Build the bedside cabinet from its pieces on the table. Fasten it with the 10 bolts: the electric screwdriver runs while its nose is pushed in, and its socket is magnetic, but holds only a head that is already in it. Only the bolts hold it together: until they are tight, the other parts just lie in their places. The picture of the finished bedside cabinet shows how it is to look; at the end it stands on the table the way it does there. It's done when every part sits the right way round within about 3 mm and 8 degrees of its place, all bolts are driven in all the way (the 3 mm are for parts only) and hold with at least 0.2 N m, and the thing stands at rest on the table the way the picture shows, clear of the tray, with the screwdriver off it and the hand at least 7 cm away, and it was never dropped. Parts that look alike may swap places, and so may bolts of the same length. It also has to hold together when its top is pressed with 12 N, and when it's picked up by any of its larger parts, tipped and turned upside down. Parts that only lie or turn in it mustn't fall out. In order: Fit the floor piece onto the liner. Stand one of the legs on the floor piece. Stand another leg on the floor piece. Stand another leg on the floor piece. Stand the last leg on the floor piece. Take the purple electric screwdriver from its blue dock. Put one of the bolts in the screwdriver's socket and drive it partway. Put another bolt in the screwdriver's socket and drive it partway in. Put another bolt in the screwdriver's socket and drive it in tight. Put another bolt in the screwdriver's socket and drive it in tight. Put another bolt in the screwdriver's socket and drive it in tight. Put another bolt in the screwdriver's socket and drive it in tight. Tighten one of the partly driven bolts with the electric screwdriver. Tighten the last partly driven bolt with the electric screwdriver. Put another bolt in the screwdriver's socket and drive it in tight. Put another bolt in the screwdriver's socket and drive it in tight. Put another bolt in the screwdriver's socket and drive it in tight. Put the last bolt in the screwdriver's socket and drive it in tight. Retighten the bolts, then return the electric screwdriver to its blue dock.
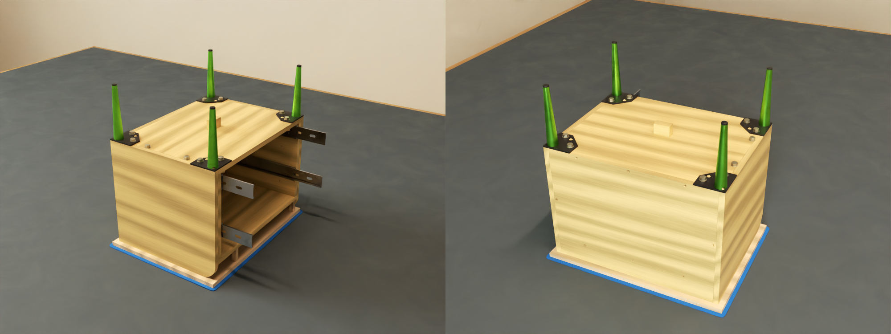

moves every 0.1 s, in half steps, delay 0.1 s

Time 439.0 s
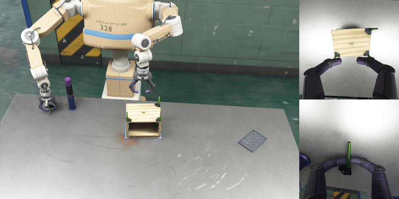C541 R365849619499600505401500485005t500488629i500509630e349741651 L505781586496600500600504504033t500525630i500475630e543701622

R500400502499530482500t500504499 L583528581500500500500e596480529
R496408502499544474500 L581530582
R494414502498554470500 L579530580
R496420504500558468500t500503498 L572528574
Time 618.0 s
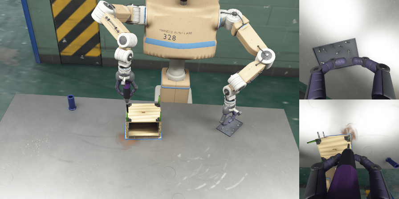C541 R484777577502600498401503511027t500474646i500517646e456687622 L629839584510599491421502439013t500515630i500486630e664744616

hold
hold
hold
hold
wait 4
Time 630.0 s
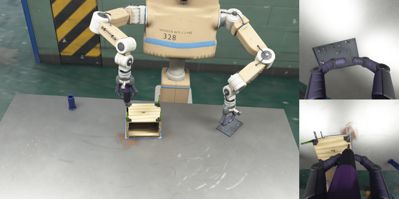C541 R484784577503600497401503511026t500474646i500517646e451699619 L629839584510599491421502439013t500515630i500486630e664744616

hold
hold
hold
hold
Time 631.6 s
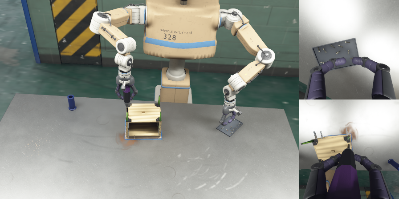C541 R484784577503600498401503511026t500474646i500517646e451699619 L629839584510599491421502439013t500515630i500486630e664744616

hold
hold
hold
hold
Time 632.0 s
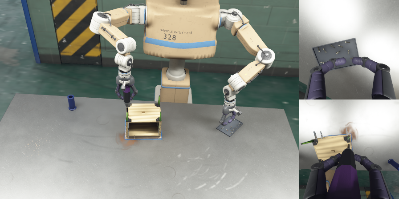C541 R484784577503600498401503511026t500474646i500517646e451699619 L629839584510599491421502439013t500515630i500486630e664744616

hold
hold
hold
hold
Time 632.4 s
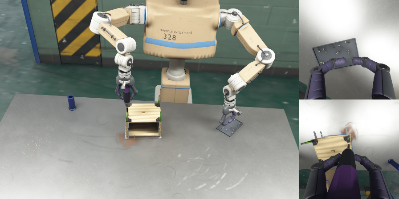C541 R484785577503600498401503511026t500474646i500517646e451699619 L629839584510599491421502439013t500515630i500486630e664744616

hold
hold
hold
hold
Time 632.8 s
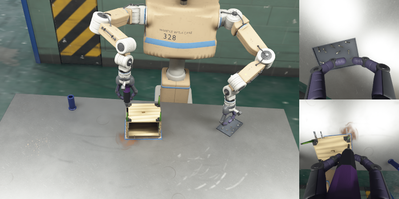C541 R484785577503600498401503511026t500474646i500517646e451699619 L629839584510599491421502439013t500515630i500486630e664744616

hold
hold
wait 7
L500504502
L500522502502500500500
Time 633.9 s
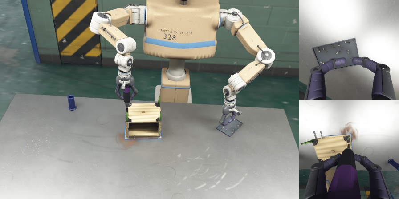C541 R484785577503600498401503511026t500474646i500517646e451699619 L629839584510599491421502439013t500515630i500486630e664744616

L500538504
L500544502
L502540502500502498500
L500530502
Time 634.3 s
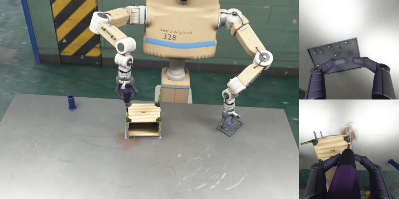C541 R484785577503600498401503511026t500474646i500517646e451699619 L629846584510599492421503439013t500515630i500486630e662747616

L500520504
hold
hold
hold
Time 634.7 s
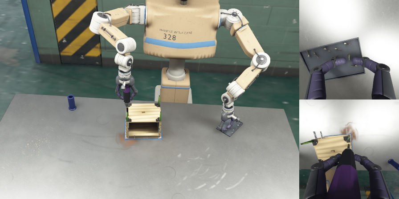C541 R484785577503600498401503511026t500474646i500517646e451699619 L629851585511599492420504440013t500515630i500486630e660750616

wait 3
L500498500
L502500500498500502500
hold
hold
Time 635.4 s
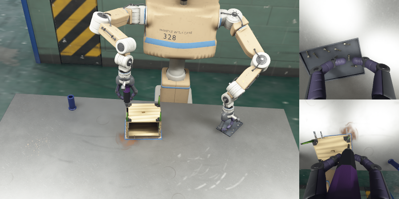C541 R484785577503600498401503511026t500474646i500517646e451699619 L629851584510599491420503440013t500515630i500486630e661750616

L500498502
Lt500495500i500503500
Lt500494500i500505500
Lt500495500
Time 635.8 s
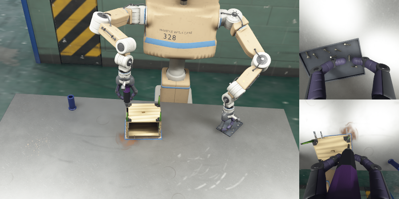C541 R484785577503600498401503511026t500474646i500517646e451699619 L629852584510599491420502440011t500514630i500486630e661750617

L500498502t500496500i500505500
Lt500497500i500505500
Lt500497500i500505500
L500500502t500501499i500501499
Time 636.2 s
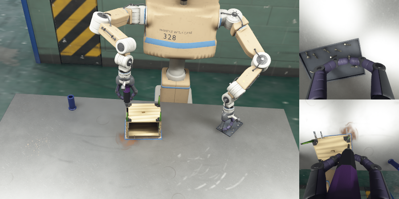C541 R484785577503600498401503511026t500474646i500517646e451699619 L629852584510599491420502440000t500507630i500492631e661750617

Lt500499498i500504497
Lt500498498
hold
Li500503499
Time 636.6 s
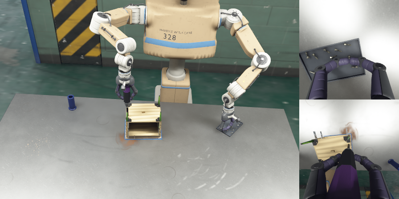C541 R484785578503600498401503511026t500474646i500517646e451699619 L629852584510599491420502440000t500507629i500493630e661750617

hold
hold
Lt500498499
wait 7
Le500514508
Re508498496
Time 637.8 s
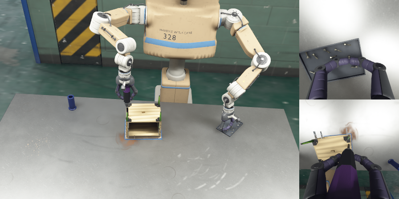C541 R484785577503600498401503511026t500474646i500517646e451699619 L629852584510599491420502440000t500507629i500493630e661750617

hold
R500498504 L500496502
R500490504 L500488502
R500478504e510480502 L500478502
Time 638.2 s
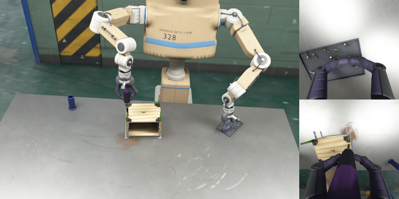C541 R484784578503600498401503511026t500474646i500517646e452698619 L629852584510599491420502440000t500507629i500493630e661752618

R500460502i500462478e514464505 L500466502
R502442502e518452509 L500460502
R502442504 L500460502
R502450504e516468507 L500466504
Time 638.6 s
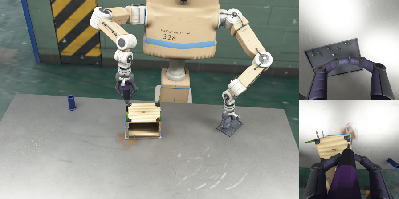C541 R484778577503600498401503511026t500474646i500517646e453692620 L629846584510599491420502440000t500507629i500494630e663749618

R500470504 L500478502
Li500504498
hold
hold
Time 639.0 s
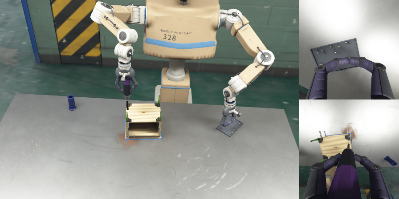C541 R484772578502600498401503511026t500474646i500517646e454688622 L629842584510599491420502440000t500507629i500494630e665747617

hold
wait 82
R502480504 L496490504500494506500
R506458508500498500500e518468507 L494478506501486518500
R525442517500496500500i500462477 L490472508501478532500
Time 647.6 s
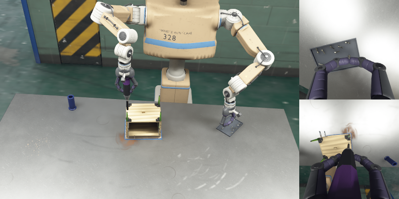C541 R484772578502600498401503511026t500474646i500517646e454687622 L629841584509599491421502439000t500507629i500494630e665747617

R551442532500496500500e533450513 L490478510502474542500
R576454545502494500500 L486484511502470546500
R588470550e542470500 L484486511502468548500
R594482552502496500500 L482486511506466548500
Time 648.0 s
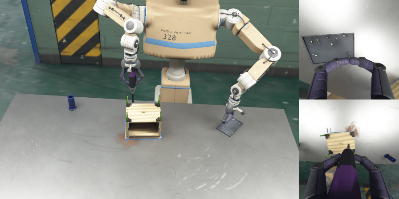C541 R493761583502600498400503508026t500474646i500517646e459678625 L626838586484598492435484426000t500507629i500494630e676745625

R598486554500494500500 L480486511510464550500
R598488554500494500500 L478486511514462549500
R596488554 L477486515518462549500
R598486554502496498500 L473484515522460551500
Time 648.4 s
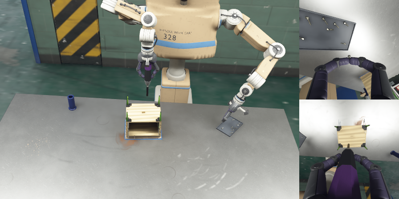C541 R513759593501600498400502504026t500474646i500517646e468675624 L622836588456589491463472411000t500507629i500494630e683746635

R596486554502494498500 L471482515528458551500
R592486554502494498500 L467480515536458549500
R588486556500494500500 L465480518542458548500
R576488549 L461478518546458544500
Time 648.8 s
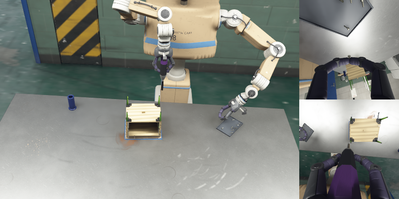C541 R533757604502600499400502501026t500474646i500517646e481673622 L616833592431571490498484401000t500507629i500494630e686749642

R556490538 L461478516550460540500
R533492523502498498500 L457478516554462536500
Re512496503 L457478518557462534500
L459476520559464532500
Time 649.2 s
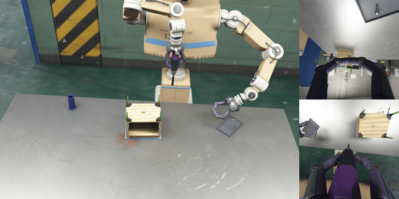C541 R546756611501600499400501499026t500474646i500517646e492672623 L607829596416553489526523406000t500507629i500494630e685754646

L459476522561466531500
R498496504 L457476522563468529500
L457474520565470525500
L455474520565472523500
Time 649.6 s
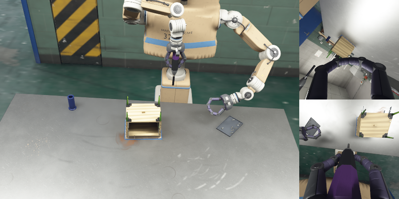C541 R546756611502600500400502499026t500474646i500517646e492671623 L598824601409539487537566435000t500507629i500494630e684759650

L453474522565472523500
L453474524567472525500e493518516
L455474522569472523500
L459476520569474523500
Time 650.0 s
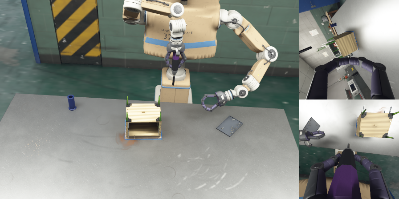C541 R546756611502600500400502498026t500474646i500517646e492672623 L588819605406530484532592480000t500507629i500494630e682763653

L457476520569476523500
L457476520567476525500
L457474518569476525500
L457474518569478525500
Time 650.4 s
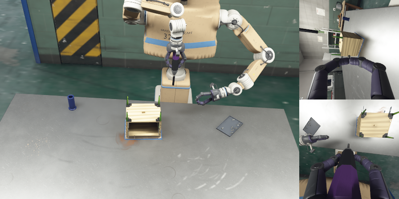C541 R546756611502600500400502498026t500474646i500517646e492672623 L579813609405523480516594530000t500507629i500494630e679767657

L455474520567478527500
L455476520565478527500
L455476520567478529500
L457476518565480533500
